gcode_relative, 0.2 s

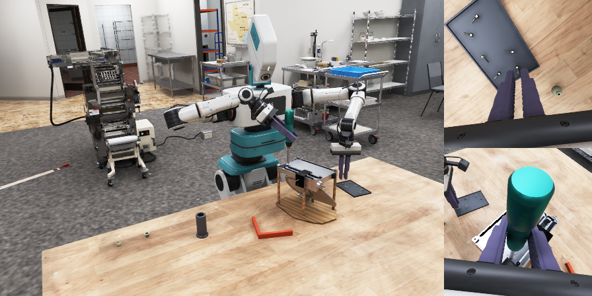R 456 -91 316, 55 54 -64, 71 -71 0, 30. L 425 238 43, -1 0 -100, -53 -85 1, 11. Base. Camera 1533 -942 768, -85 41 -34, 45 89 -5

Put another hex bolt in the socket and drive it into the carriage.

T1 G91 G1 X-0.7 Y-0.2 Z-2.4 A0.0 B0.0 C0.0 S0.0
